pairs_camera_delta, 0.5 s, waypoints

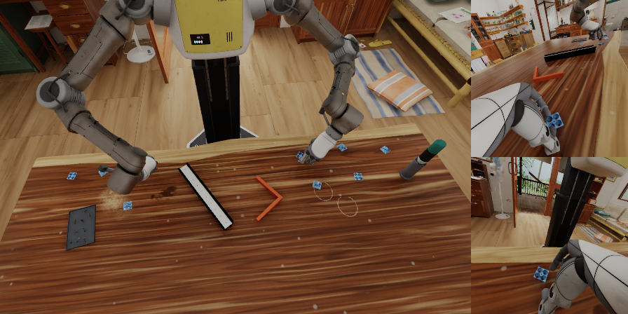R -367 62 975, -30 40 86, 45 -74 50, 24, tips 15 23 122, 17 79 124, 7 47 80, -11 43 72. L 279 -2 1010, -27 36 90, 56 -70 45, 11, tips 17 -31 122, 18 -70 124, 7 -48 72, -11 -45 63. Base. Camera 869, -2 -56 -83

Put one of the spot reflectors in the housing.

R: position x=+0 y=+0 z=+0 grip=+1 thumb thumb_x=+0 thumb_y=+1 thumb_z=+1 index index_x=+0 index_y=+0 index_z=+0 middle middle_x=+0 middle_y=+0 middle_z=+0 ring ring_x=+0 ring_y=+0 ring_z=+0 | L: position x=-88 y=+13 z=-72 rotation rx=-0.5 ry=+1.6 rz=+3.6 grip=-11 thumb thumb_x=+0 thumb_y=-3 thumb_z=-1 index index_x=+0 index_y=+3 index_z=-1 middle middle_x=+0 middle_y=+0 middle_z=+0 ring ring_x=-1 ring_y=+1 ring_z=+0 | base forward=+0 left=+0 turn_left=+0.0
